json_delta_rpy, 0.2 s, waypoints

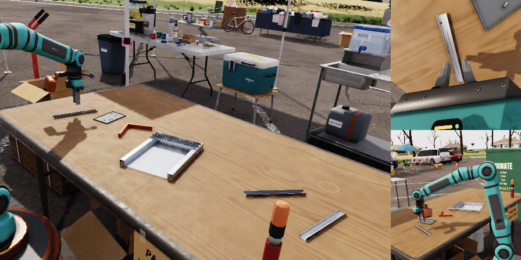R 620 297 78, 0 -1 -100, -19 -98 1, 28. Base. Camera -195 -1197 659, 70 59 -40, 66 -74 8

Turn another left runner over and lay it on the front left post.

{"arm": {"position": {"x": 45.1, "y": -13.2, "z": -12.6}, "rotation": {"roll": -0.3, "pitch": -0.9, "yaw": -0.1}, "grip": 0.13}}
